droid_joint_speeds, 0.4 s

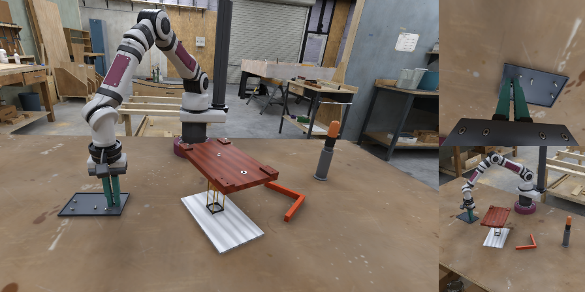R joints 30 51 89 -18 51 135, 372 -228 18, -9 -1 -100, 8 -100 0, 6. Camera 910 -54 407, -91 16 -38, 15 99 7

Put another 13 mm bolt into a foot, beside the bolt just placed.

[0.06, -0.30, 0.14, 0.43, -0.18, -0.50, 1.00]
